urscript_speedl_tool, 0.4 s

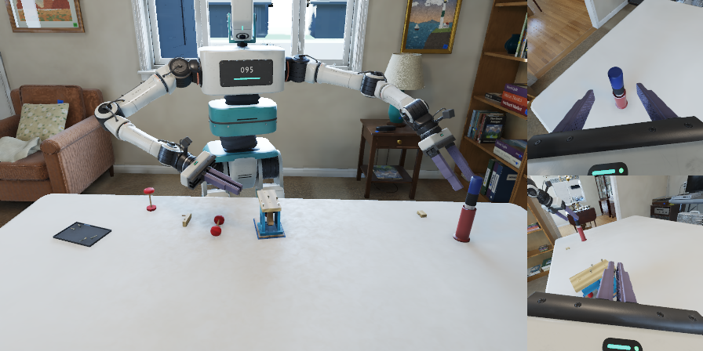R -81 484 993, 87 28 -40, -47 32 -82, 6. L 608 455 990, 49 71 -51, -73 1 -68, 89. Base. Camera 642, 0 40 91, 100 0 0

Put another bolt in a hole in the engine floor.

speedl(in_tool([-0.002, -0.058, 0.095, 0.05, 0.28, -0.78]), a=5) # right
rq_move(255) # right
speedl(in_tool([0.000, 0.000, 0.000, 0.00, 0.00, 0.00]), a=5) # left
rq_move(77) # left
set_base([0.000, 0.000, 0.000])
